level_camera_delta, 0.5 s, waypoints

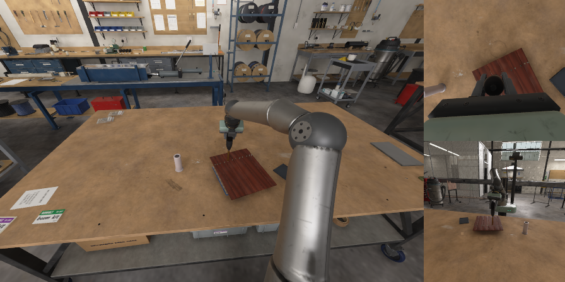R 94 486 691, 2 91 42, 100 -1 -2, 33. Base. Camera 1455, 0 60 80, 100 0 0

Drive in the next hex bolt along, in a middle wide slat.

R500507499500500500468 B500500500
